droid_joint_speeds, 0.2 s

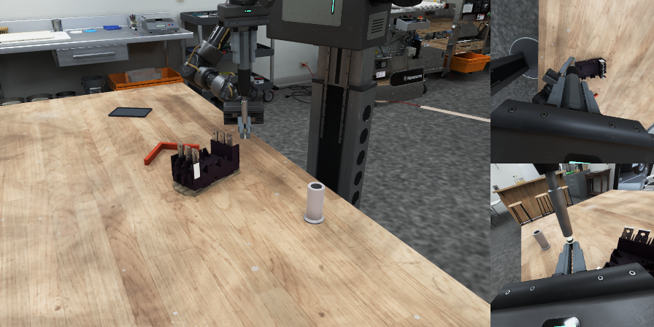R joints 34 21 -82 107 22 -34 -146, 508 71 139, 69 68 -24, 71 -71 0, 5. L joints 121 8 -112 97 -69 28 65, 513 73 336, -1 0 -100, 92 -38 -1, 29. Torso joints 764. Base. Camera 1236 738 540, -66 -61 -44, -67 74 -1

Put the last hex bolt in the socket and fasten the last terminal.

[0.00, 0.00, 0.00, 0.00, 0.00, 0.00, 0.00, 1.00, -0.02, 0.03, -0.04, -0.03, 0.01, -0.02, -0.07, 1.00, 0.000, 0.000, 0.000, 0.00]
